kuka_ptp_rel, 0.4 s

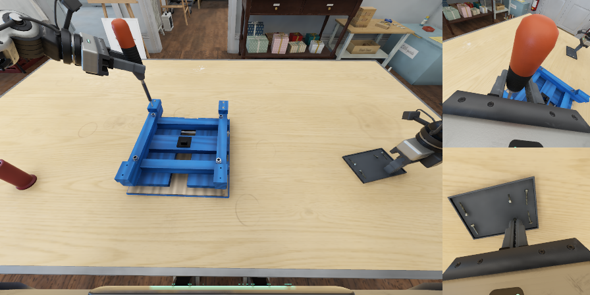R joints 14 73 -19 88 -107 85 -11, 378 -505 15, 0 0 -100, 25 -97 0, 2. L joints 86 61 -87 83 -43 47 -59, 577 226 225, 43 -76 -49, -87 -50 0, 36. Torso joints 347. Base. Head 0 52. Camera 115 0 453, 62 0 -79, 0 -100 0

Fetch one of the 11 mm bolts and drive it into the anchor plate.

R: PTP_REL {A1 0.55, A2 0.74, A3 0.36, A4 0.84, A5 0.69, A6 1.08, A7 0.47}
R: GRIP(0.3)
L: GRIP(26.2)
